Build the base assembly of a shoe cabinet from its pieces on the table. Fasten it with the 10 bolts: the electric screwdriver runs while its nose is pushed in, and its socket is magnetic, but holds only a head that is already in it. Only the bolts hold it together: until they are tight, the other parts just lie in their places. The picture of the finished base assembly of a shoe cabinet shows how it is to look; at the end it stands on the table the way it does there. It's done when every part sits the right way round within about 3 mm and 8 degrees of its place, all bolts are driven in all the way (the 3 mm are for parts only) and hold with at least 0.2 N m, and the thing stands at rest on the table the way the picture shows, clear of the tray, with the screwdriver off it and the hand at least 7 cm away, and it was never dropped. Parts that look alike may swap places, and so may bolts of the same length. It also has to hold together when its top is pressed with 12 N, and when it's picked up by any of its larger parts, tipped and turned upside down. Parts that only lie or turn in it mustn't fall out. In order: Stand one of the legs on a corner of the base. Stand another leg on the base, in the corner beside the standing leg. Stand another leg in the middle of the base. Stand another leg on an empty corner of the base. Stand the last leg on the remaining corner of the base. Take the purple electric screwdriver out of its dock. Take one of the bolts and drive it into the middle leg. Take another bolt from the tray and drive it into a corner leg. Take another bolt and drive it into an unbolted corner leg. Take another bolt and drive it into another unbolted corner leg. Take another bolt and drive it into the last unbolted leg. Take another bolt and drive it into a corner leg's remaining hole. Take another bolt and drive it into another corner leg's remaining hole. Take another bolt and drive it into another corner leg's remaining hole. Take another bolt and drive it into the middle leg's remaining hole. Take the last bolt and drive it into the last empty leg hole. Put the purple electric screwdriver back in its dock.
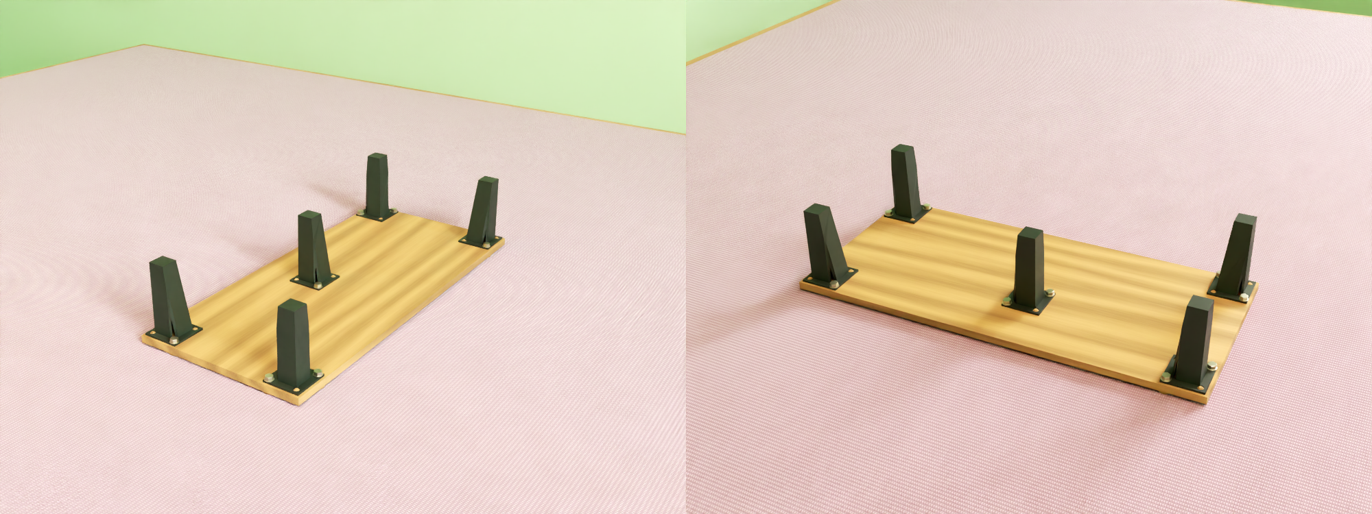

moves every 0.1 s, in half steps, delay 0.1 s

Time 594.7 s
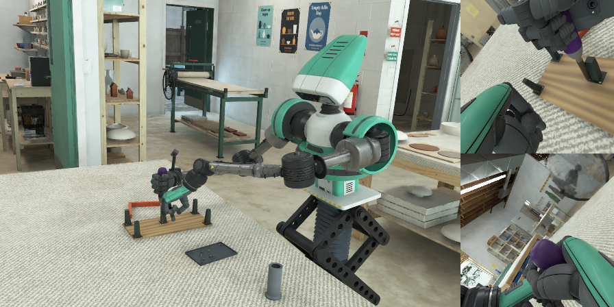C514 R453619611549488414413492452000t535562604i520535572m505536568r491532563l478531560e524624705 L459646595501600499600499498000t521456581i517452624m506457574r490460566l478461560e557584553

R502498498
hold
R504498502
Rl500508489
hold
R500498500
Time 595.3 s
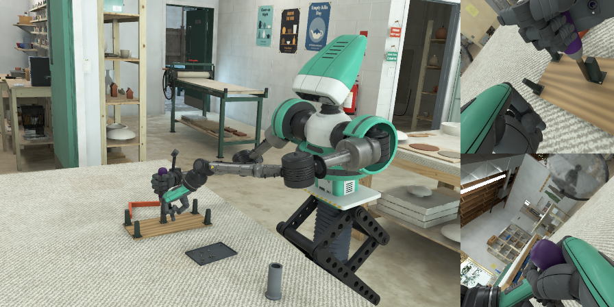C514 R453619611549488414413492452000t535562604i520535572m505536568r491532563l478531560e524624705 L459646595501600499600499498000t521456581i517452624m506457574r490460566l478461560e557584553

hold
R500496498
R502496498
hold
R502498502
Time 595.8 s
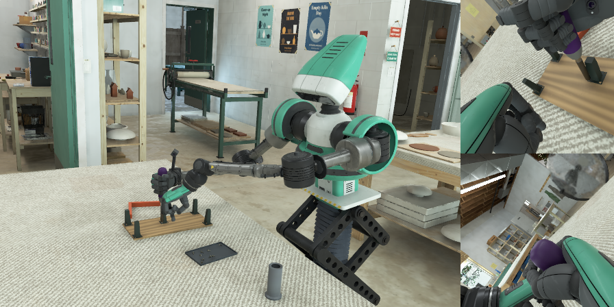C514 R453619610549488414413492452000t535562604i520535572m505536568r491532563l478531560e524624705 L459646595501600499600499498000t521456581i517452624m506457574r490460566l478461560e557584553

hold
R500500502r498512491
R500502502
hold
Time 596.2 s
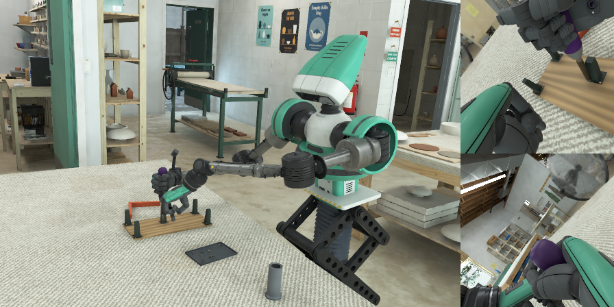C514 R453619611549488414413492452000t535562604i520535572m505536568r491532563l478531560e524624705 L459646595501600499600499498000t521456581i517452624m506457574r490460566l478461560e557584553

hold
Rl501509489
hold
hold
hold
hold
Rr499512491
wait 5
R500500500
hold
R502500500
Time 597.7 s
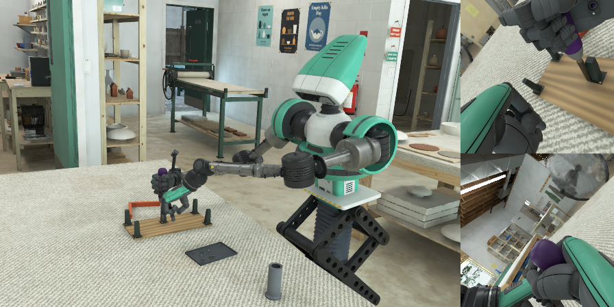C514 R453619611549488414413492452000t535562604i520535572m505536568r491532563l478531560e524624704 L459646595501600499600499498000t521456581i517452624m506457574r490460566l478461560e557584553

hold
hold
hold
Ri502510483
Rl500508489
hold
hold
Rr499512491
hold
hold
hold
hold
hold
hold
hold
hold
Rl501509489
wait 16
R500500500l500508489
R500502500
R500506500
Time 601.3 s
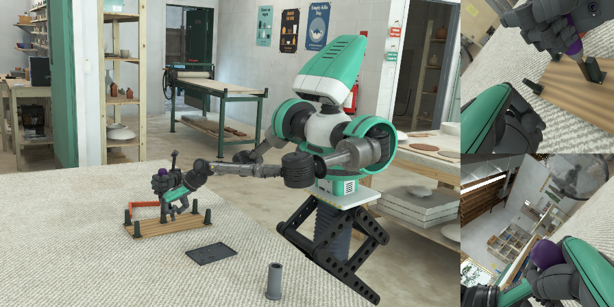C514 R453620611549488414413492452000t535562604i520535572m505536568r491532563l478531560e524624704 L459646595501600499600499498000t521456581i517452624m506457574r490460566l478461560e557584553

R502508502
R500512502
R500514502
R498514502
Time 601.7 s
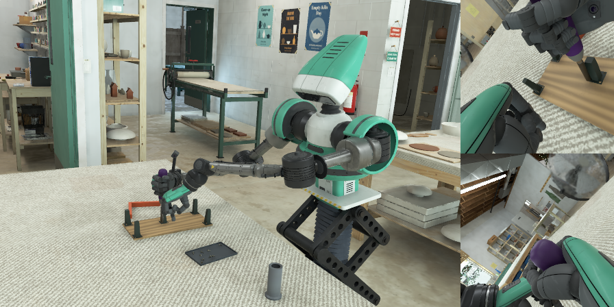C514 R453621611549488414413491452000t536562604i520535572m506536568r491532563l478531560e524624704 L460646595501600499600499498000t521456581i517452624m506457574r490460566l478461560e557584553

R500512502
R500512502
R498512502
R496512502502502498500
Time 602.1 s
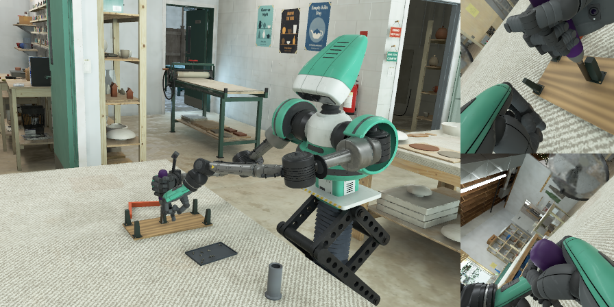C514 R453621610549489414413491452000t536562604i520535572m506536568r491532563l478531560e524625703 L460646595501600499600499498000t521456581i517452624m506457574r490460566l478461560e557584553

R496512502
hold
R498514504
hold
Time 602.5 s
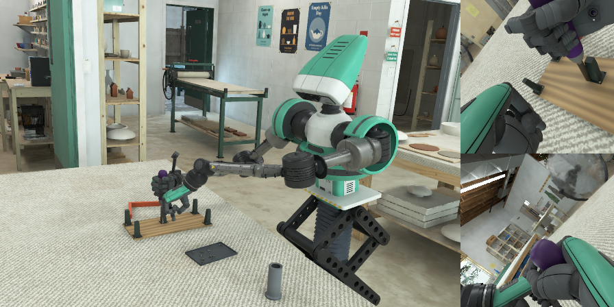C514 R453621610549489413413491452000t536562604i520535572m506536568r491532563l478531560e524625703 L460646595501600499600499498000t521456581i517452624m506457574r490460566l478461560e557584553

R498514504
hold
R496514502
hold
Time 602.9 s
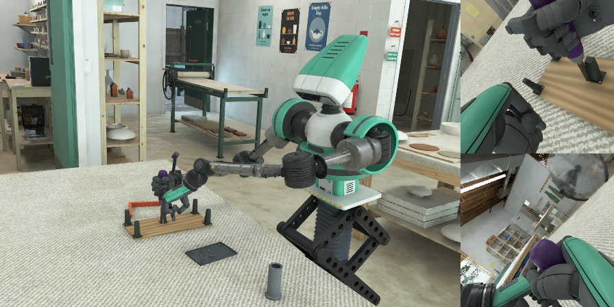C514 R453622610549489413413491452000t536562604i520535572m506536568r491532563l478531560e524625703 L460646595501600499600499498000t521456581i517452624m506457574r490460566l478461560e557584553

R498516502
hold
R500516504
hold
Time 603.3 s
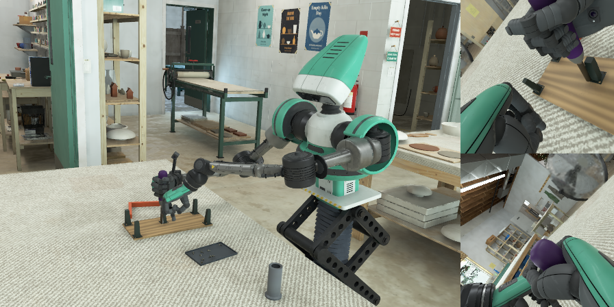C514 R453622610549489413413491452000t536562604i520535572m506536568r491532563l478531560e524625703 L460646595501600499600499498000t521456581i517452624m506457574r490460566l478461560e557584553

R498516504
Rl501509489
Rm500509488
hold
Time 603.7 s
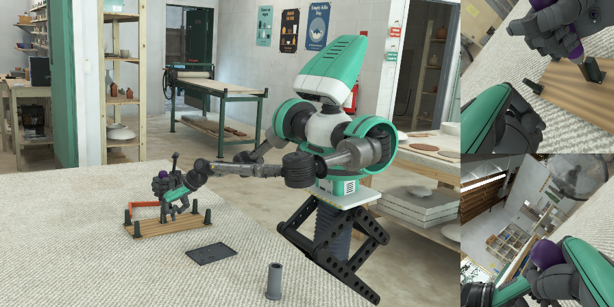C514 R453622610549489413413491452000t536562604i520535572m506536568r491532563l478531560e524625703 L460646595501600499600499498000t521456581i517452624m506457574r490460566l478461560e557584553

hold
hold
Ri501510483l499511488
hold
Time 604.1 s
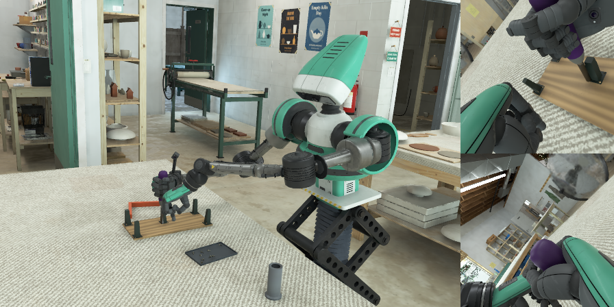C514 R453622610549489414413491452000t536562604i520535572m505536568r491532563l478531560e524625703 L460646595501600499600499498000t521456581i517452624m506457574r490460566l478461560e557584553

hold
hold
hold
R498512504
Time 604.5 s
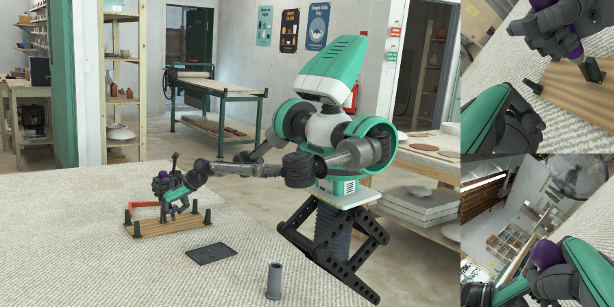C514 R453622610549489413413491452000t536562604i519535571m505536568r491532563l478531560e524625703 L460646595501600499600499498000t521456581i517452624m506457574r490460566l478461560e557584553

R496506504
R496502502
R498498502
R498498502i502510483r498512491
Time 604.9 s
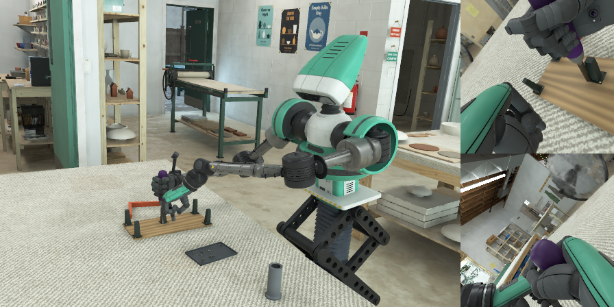C514 R453621610549489413413491452000t535562604i519535572m505536568r491532563l478531560e524625703 L460646595501600499600499498000t521456581i517452624m506457574r490460566l478461560e557584553

hold
hold
Rm501509488
hold
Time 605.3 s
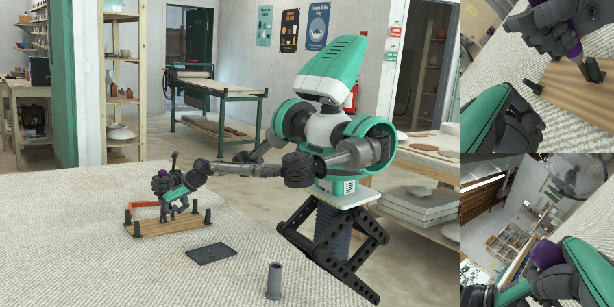C514 R453621610548488413413492452000t535562604i520535572m505536568r490532563l478531560e524625704 L459646595501600499600499498000t521456581i517452624m506457574r490460566l478461560e557584553

hold
hold
hold
hold
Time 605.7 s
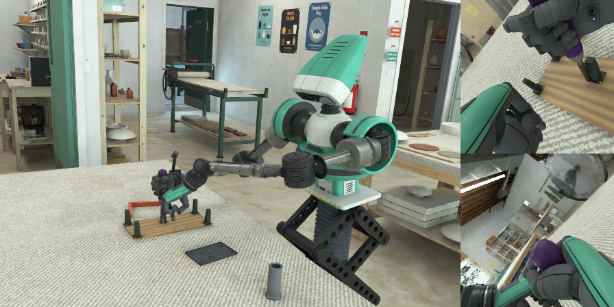C514 R453621610548488413413492452000t535562604i520535572m505536568r490532563l478531560e524625704 L459646595501600499600499498000t521456581i517452624m506457574r490460566l478461560e557584553

hold
hold
hold
Rr499512491
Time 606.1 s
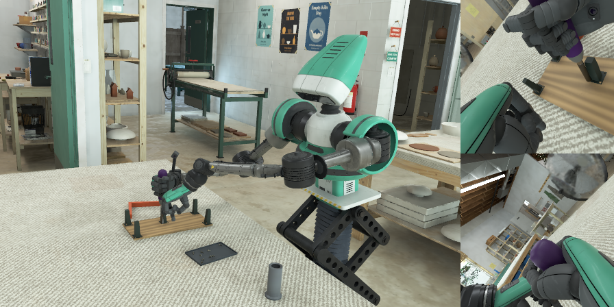C514 R453621610548488413413492452000t535562604i520535572m505536568r490532563l478531560e524625704 L460646595501600499600499498000t521456581i517452624m506457574r490460566l478461560e557584553

hold
hold
hold
hold
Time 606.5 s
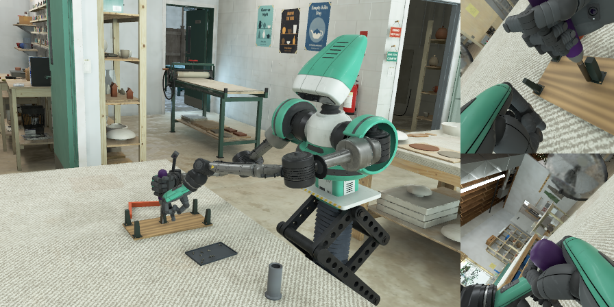C514 R453621610548488413413492452000t535562604i520535572m506536568r491532563l478531560e524625704 L460646595501600499600499498000t521456581i517452624m506457574r490460566l478461560e557584553

hold
hold
hold
hold
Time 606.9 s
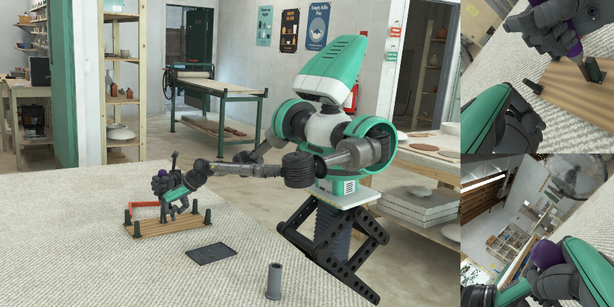C514 R453621610548488413413492452000t535562604i520535572m506536568r491532563l478531560e524625704 L460646595501600499600499498000t521456581i517452624m506457574r490460566l478461560e557584553

hold
hold
hold
hold
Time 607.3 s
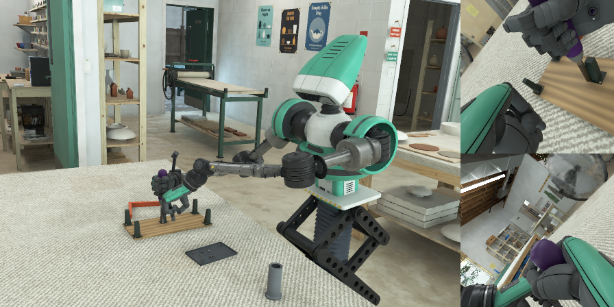C514 R453621610548488413413492452000t535562604i520535572m506536568r491532563l478531560e524625704 L460646595501600499600499498000t521456581i517452624m506457574r490460566l478461560e557584553

hold
hold
hold
hold
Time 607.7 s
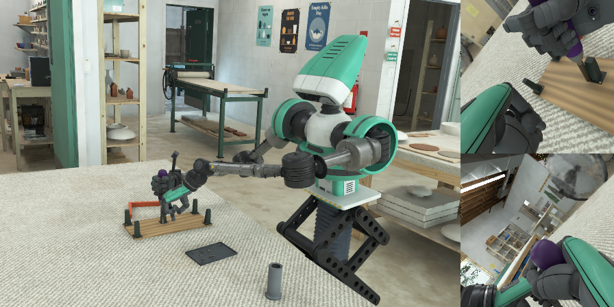C514 R453621610548488413413492452000t535562604i520535572m506536568r491532563l478531560e524625704 L460646595501600499600499498000t521456581i517452624m506457574r490460566l478461560e557584553

hold
hold
hold
hold
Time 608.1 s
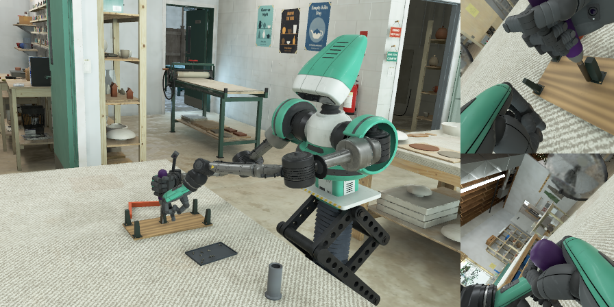C514 R453621610548488413413492452000t535562604i520535572m506536568r491532563l478531560e524625704 L460646595501600499600499498000t521456581i517452624m506457574r490460566l478461560e557584553

hold
hold
hold
hold
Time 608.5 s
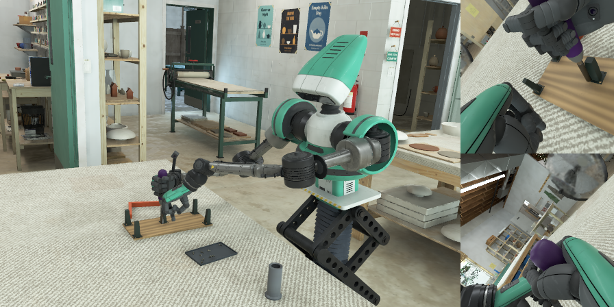C514 R453621610548488413413492452000t535562604i520535572m506536568r491532563l478531560e524625704 L460646595501600499600499498000t521456581i517452624m506457574r490460566l478461560e557584553

hold
hold
hold
Rm500509488
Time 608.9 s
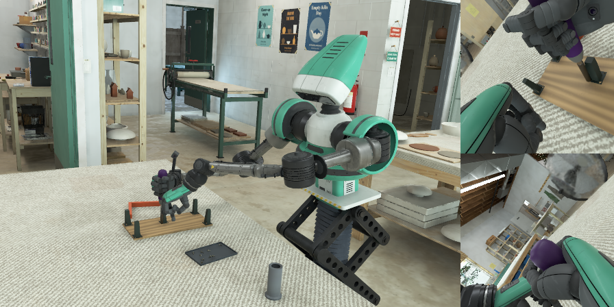C514 R453621610548488413413492452000t535562604i520535572m506536568r491532563l478531560e524625704 L460646595501600499600499498000t521456581i517452624m506457574r490460566l478461560e557584553

hold
hold
hold
hold
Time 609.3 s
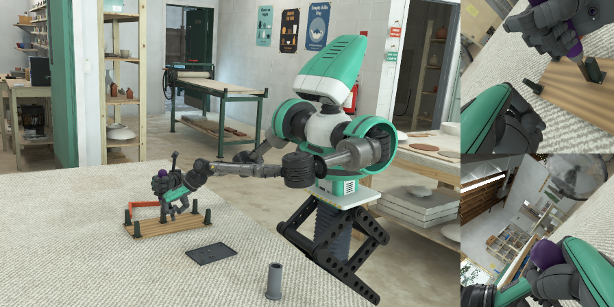C514 R453621610548488413413492452000t535562604i520535572m505536568r491532563l478531560e524625704 L460646595501600499600499498000t521456581i517452624m506457574r490460566l478461560e557584553

hold
hold
Rr499512492
Rm501509488
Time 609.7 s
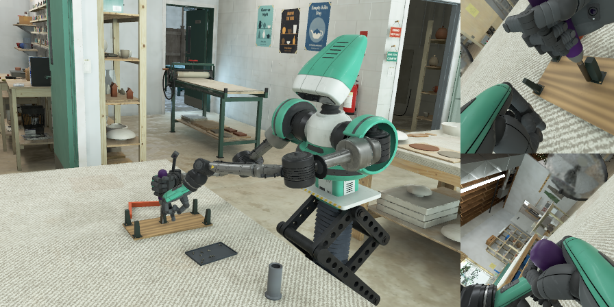C514 R453621610548488413413492452000t535562604i520535572m505536568r491532563l478531560e524625704 L460646595501600499600499498000t521456581i517452624m506457574r490460566l478461560e557584553

hold
Rl499510488
hold
Rr499512491
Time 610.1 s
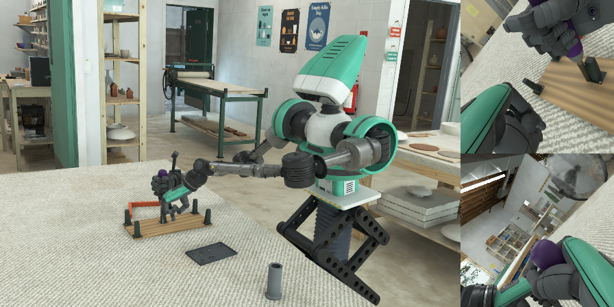C514 R453621610548488413413492452000t535562604i520535572m505536568r491532564l478531560e524625704 L460646595501600499600499498000t521456581i517452624m506457574r490460566l478461560e557584553

hold
hold
hold
hold
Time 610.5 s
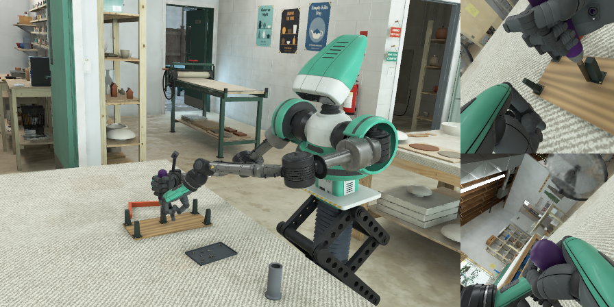C514 R453621610548488413413492452000t535562604i520535572m506536568r491532563l478531560e524625704 L460646595501600499600499498000t521456581i517452624m506457574r490460566l478461560e557584553

hold
hold
Rl500511488
hold
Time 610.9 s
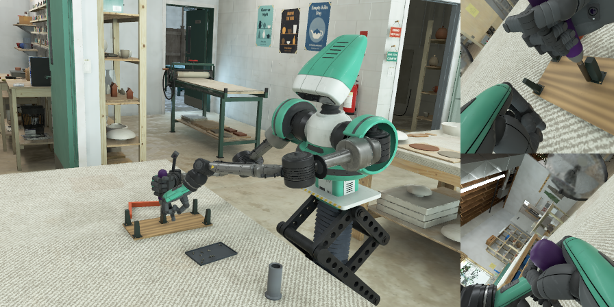C514 R453621610548488413413492452000t535562604i520535572m506536568r491532563l478531560e524625704 L460646595501600499600499498000t521456581i517452624m506457574r490460566l478461560e557584553

hold
hold
hold
hold
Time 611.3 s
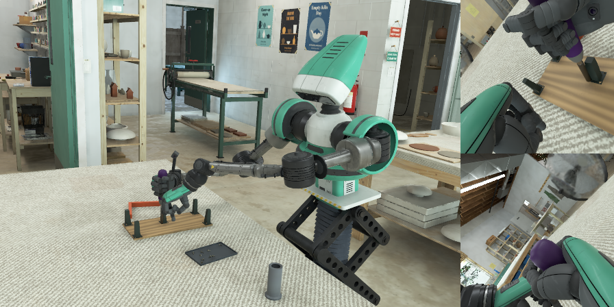C514 R453621610548488413413492452000t535562604i520535572m506536568r491532563l478531560e524625704 L460646595501600499600499498000t521456581i517452624m506457574r490460566l478461560e557584553

hold
hold
Rr498511491
hold
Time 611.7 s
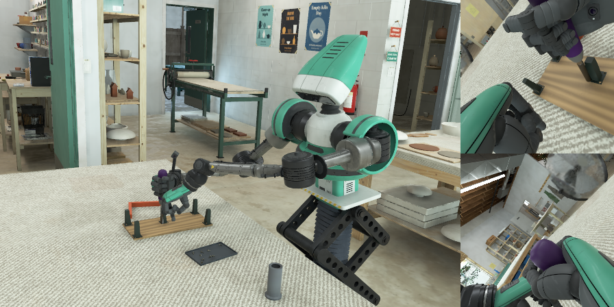C514 R453621610548488413413492452000t535562604i520535572m506536568r491532563l478531560e524625704 L460646595501600499600499498000t521456581i517452624m506457574r490460566l478461560e557584553

hold
hold
hold
hold
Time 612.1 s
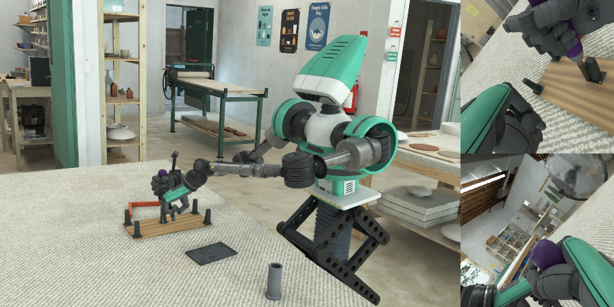C514 R453621610548488413413492452000t535562604i520535572m506536568r490532563l478531560e524625704 L460646595501600499600499498000t521456581i517452624m506457574r490460566l478461560e557584553

hold
hold
Rr499512491
hold
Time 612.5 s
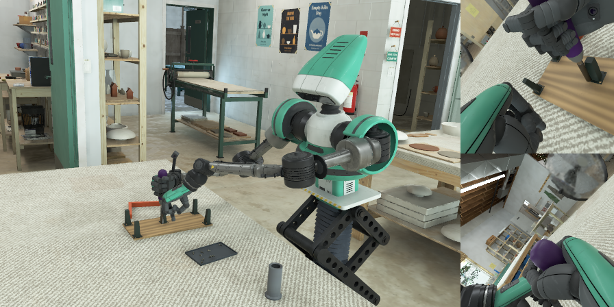C514 R453621610548488413413492452000t535562604i520535572m506536568r490532563l478531560e524625704 L460646595501600499600499498000t521456581i517452624m506457574r490460566l478461560e557584553

hold
R494502496504500496500
R486504490508500490500
R477504485514500486500
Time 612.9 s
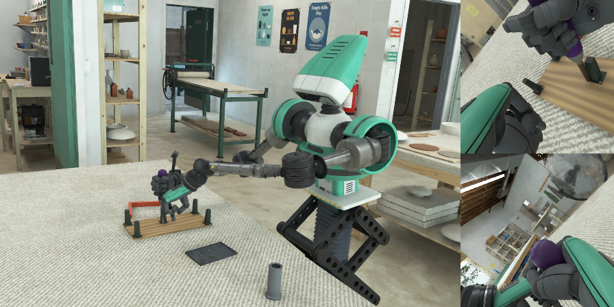C514 R452621610548489413413493452000t535562604i520535572m506536568r491532563l478531560e524624703 L460646595501600499600499498000t521456581i517452624m506457574r490460566l478461560e557584553

R473504483515500481500e472474499
R471506479515502481500m500509488
R471508479517502481500
R473508479517500483500
